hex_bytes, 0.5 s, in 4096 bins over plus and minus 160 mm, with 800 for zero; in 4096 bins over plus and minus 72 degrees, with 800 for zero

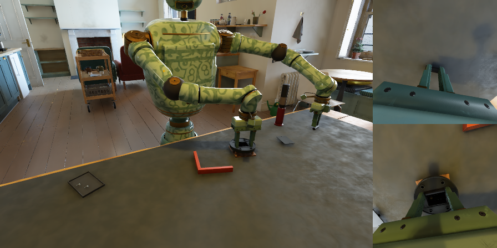R 241 449 778, 0 100 0, -99 0 -12, 52. L 679 464 1014, 0 100 0, 77 0 63, 18. Base. Camera 1252, 0 41 91, 100 1 0

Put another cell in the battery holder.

80080080080080080087D77F7F9830800800800D4F800800800
